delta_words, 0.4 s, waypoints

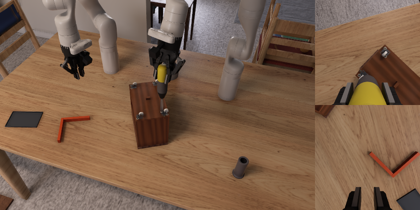R -319 697 870, 0 100 0, -62 0 -78, 17. L 20 592 729, -18 95 -24, -82 -1 57, 37. Camera 967, 0 71 70, 100 -1 0

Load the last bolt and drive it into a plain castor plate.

R right 1 away 1 tipaway 0 L down 3 tipaway 0 close 11
